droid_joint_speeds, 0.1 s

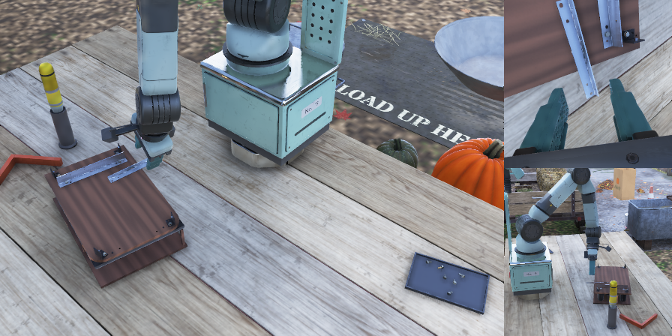R joints -13 41 -3 131 -51 32 -106, 317 -78 123, -13 -48 -87, -22 -84 49, 46. Camera 835 708 871, -56 -51 -66, -67 75 -1

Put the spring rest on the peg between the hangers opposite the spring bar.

[1.26, -0.31, 0.56, 0.02, 0.52, -0.56, -1.31, 0.45]
